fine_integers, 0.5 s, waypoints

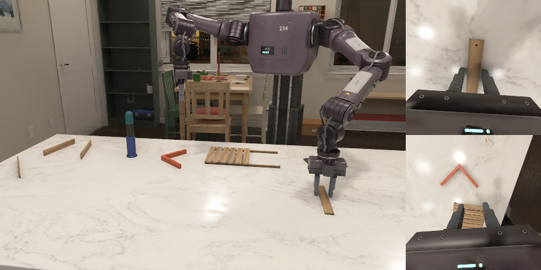R 458 -288 1022, 0 0 -100, -82 -58 0, 38. L 530 333 772, 0 0 -100, -34 94 0, 35. Base. Camera 1559 483 1273, -82 -49 -30, -52 86 0
45839,-28812,102191,-27875,14441,-47,3760,53014,33258,77201,-5365,30948,2,3476,0,0,0

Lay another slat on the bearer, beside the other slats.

45880,-28802,102172,-27884,14445,-28,3760,52986,33312,77022,-5369,30999,107,2115,-8,-9,0
